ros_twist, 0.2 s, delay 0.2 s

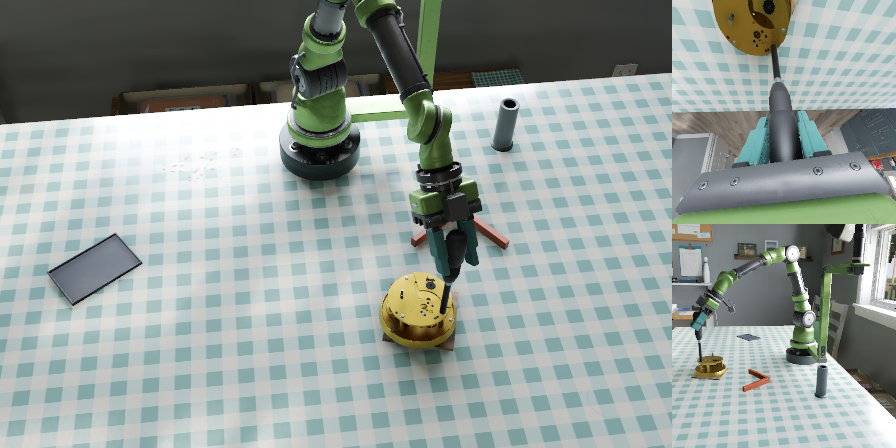R 486 168 981, 55 16 -82, -28 96 0, 39. Camera 1229 -98 1974, -64 7 -76, 11 99 0

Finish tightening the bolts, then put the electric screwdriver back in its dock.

twist: {linear: {x: -0.002, y: -0.001, z: -0.013}, angular: {x: 0.00, y: 0.00, z: 0.00}}
gripper: {position: 0.029}
